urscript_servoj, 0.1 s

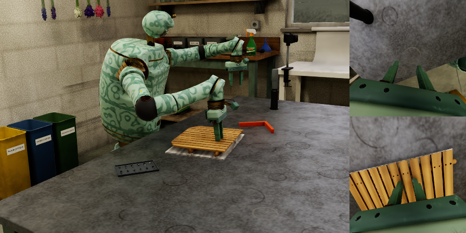R joints 71 60 -53 111 115 -122 -85, 518 -325 806, 8 0 -100, -17 -99 -1, 28. L joints 106 61 -78 105 137 -126 29, 521 328 904, 0 0 -100, -86 -51 0, 47. Torso joints 176. Base. Camera 737 -1828 1314, -25 93 -26, 97 25 -4
servoj([1.2469, 1.0436, -0.9172, 1.9305, 2.0018, -2.1248, -1.4856]) # right
rq_move(191) # right
servoj([1.8524, 1.0730, -1.3669, 1.8339, 2.3939, -2.2020, 0.4996]) # left
rq_move(147) # left
set_torso([0.176])
set_base([0.000, 0.000, 0.0000])

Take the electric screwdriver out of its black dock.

servoj([1.2924, 1.0501, -0.9271, 1.9358, 2.0550, -2.1603, -1.4567]) # right
servoj([1.8697, 1.0531, -1.3658, 1.7980, 2.3690, -2.1897, 0.5462]) # left
rq_move(135) # left
set_base([0.000, 0.000, 0.0003])
